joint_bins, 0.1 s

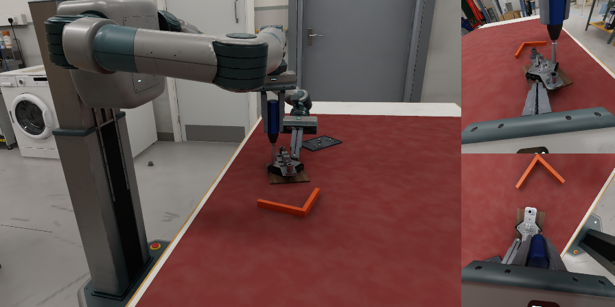R joints 84 12 -87 107 -96 94 -13, 502 38 156, 0 -1 -100, -95 -30 0, 34. L joints 52 50 -78 95 124 -44 101, 560 125 26, 0 -85 -53, -100 0 0, 3. Torso joints 691. Base. Camera 672 -957 488, -28 88 -38, 96 27 -6

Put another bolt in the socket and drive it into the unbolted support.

128 128 128 128 128 128 128 48 127 127 128 127 128 128 127 0 128 128 128 128
